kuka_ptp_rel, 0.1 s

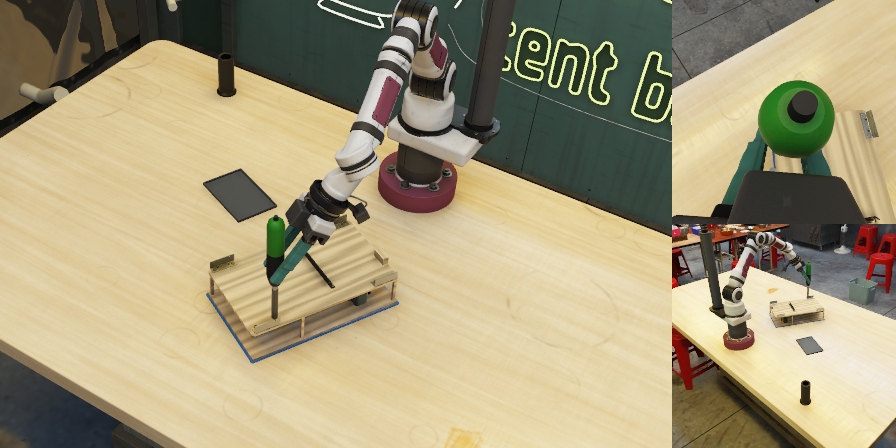R joints -10 36 83 -50 51 60, 555 -1 198, 42 -35 -84, -64 -77 0, 30. Camera 1498 624 1301, -66 -36 -66, -52 85 5

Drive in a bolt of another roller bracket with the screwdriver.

PTP_REL {A1 -0.01, A2 0.09, A3 -0.04, A4 -0.02, A5 -0.04, A6 0.07}
GRIP(0.0)
